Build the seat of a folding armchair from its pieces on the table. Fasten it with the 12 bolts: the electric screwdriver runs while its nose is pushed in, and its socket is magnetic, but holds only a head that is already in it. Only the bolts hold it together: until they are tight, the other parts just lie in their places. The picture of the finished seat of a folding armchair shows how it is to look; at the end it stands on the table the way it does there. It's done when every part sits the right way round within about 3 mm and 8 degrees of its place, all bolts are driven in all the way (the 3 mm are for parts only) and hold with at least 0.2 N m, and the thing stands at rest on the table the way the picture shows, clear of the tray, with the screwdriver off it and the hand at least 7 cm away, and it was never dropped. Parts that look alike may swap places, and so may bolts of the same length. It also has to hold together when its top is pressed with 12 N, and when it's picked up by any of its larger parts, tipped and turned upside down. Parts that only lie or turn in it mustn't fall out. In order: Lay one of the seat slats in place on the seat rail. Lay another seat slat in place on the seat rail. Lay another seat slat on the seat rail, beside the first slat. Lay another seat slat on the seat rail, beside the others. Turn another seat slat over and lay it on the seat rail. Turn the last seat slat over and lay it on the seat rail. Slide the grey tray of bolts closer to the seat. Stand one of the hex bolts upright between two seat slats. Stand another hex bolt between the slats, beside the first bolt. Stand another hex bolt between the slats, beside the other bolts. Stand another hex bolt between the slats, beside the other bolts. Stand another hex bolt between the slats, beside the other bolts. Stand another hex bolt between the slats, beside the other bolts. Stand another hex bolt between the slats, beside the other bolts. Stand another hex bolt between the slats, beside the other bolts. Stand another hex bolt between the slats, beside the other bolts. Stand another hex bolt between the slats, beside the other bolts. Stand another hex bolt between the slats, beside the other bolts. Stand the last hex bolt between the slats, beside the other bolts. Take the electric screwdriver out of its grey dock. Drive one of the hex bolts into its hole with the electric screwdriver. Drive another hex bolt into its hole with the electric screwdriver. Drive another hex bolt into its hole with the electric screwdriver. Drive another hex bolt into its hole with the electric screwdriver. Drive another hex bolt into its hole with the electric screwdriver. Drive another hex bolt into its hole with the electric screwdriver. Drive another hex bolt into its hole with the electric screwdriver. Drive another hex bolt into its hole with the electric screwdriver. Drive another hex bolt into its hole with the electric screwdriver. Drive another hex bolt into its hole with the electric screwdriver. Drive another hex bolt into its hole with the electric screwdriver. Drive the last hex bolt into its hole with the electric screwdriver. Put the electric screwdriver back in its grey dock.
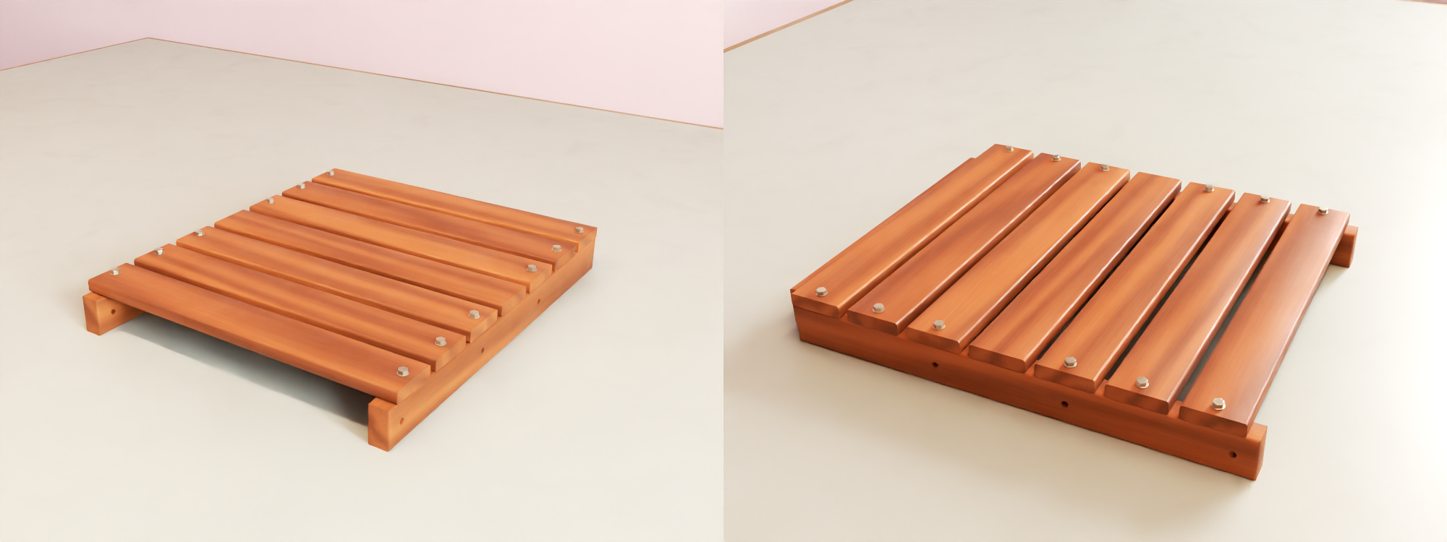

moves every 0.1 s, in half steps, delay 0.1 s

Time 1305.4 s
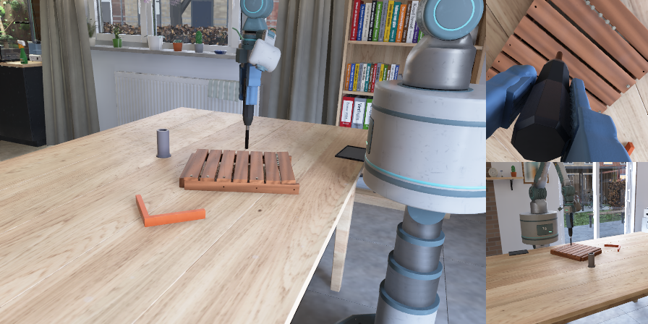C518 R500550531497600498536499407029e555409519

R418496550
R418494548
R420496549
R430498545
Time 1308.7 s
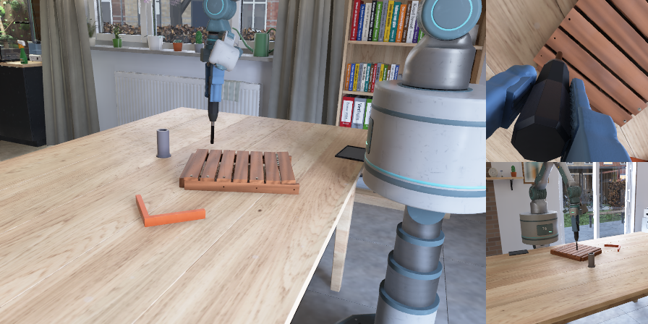C518 R484551540495600499536501407029e550414522

R590492446499500498500
R588494445
R590496444
R594496445
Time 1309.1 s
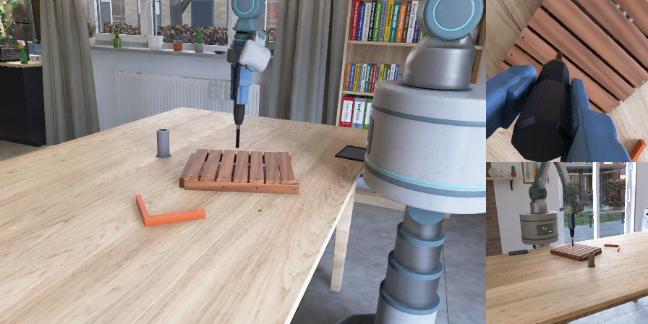C518 R504550528496600499536500407029e559406516

R594496445
R580496451
R563498461
R542502474
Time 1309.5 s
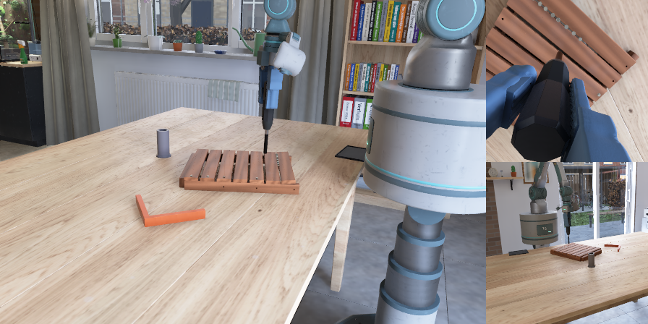C518 R522550517496600499536500407029e566400510

R525502486
R512500495
hold
hold
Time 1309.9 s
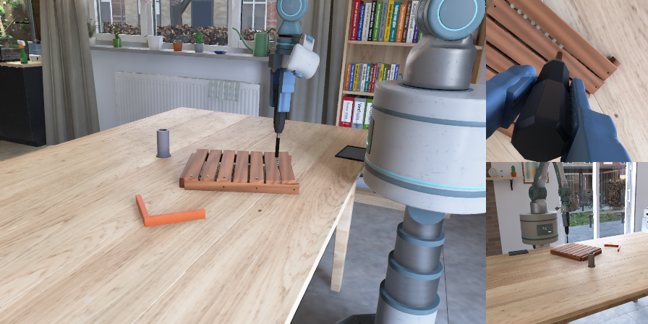C518 R526551514497600498536500407029e567400510

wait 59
R508504502
R513514506
R511518505
R507516504
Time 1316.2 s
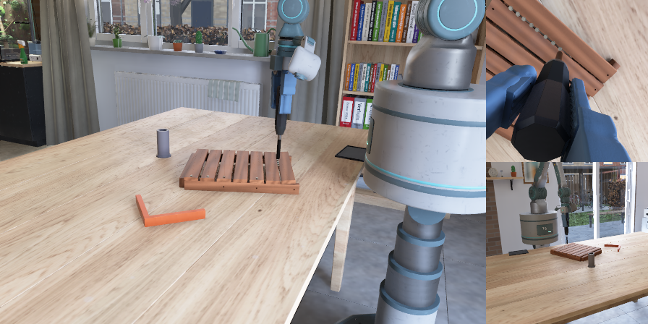C518 R528554515497600498536500407029e564402510

R504510501
R502506501
hold
hold
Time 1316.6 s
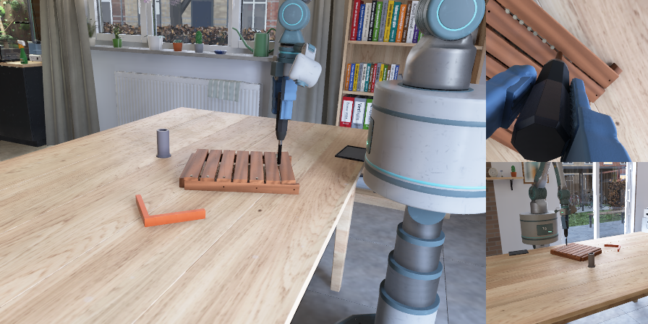C518 R528557515497600498536500407029e562403511

hold
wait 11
R502498501
R502500501
R502500501
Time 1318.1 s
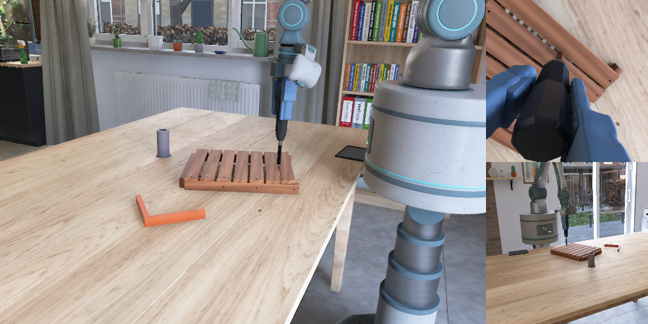C518 R528557515497600498536500407029e562403511

R502500501
hold
R504498501
R504498501
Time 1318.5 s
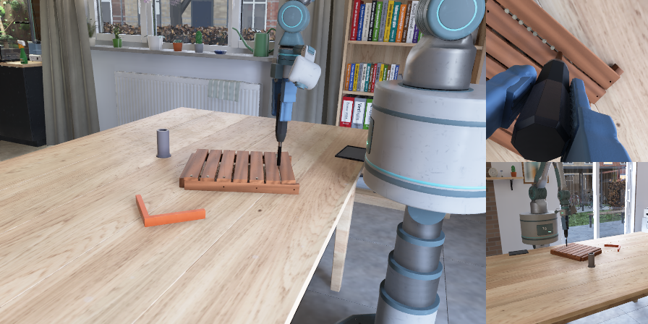C518 R528558515497600499536500407029e561404511

hold
hold
hold
hold
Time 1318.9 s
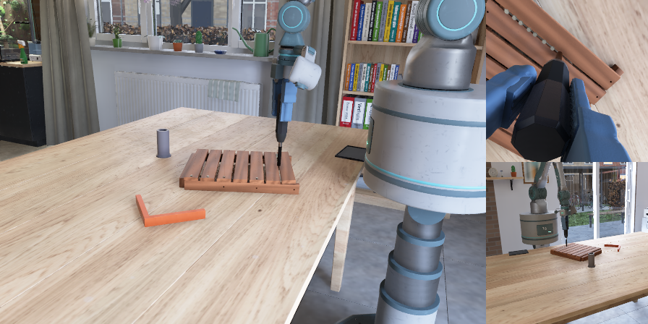C518 R528558515497600499536500407029e561404511

hold
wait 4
R502496501
hold
hold
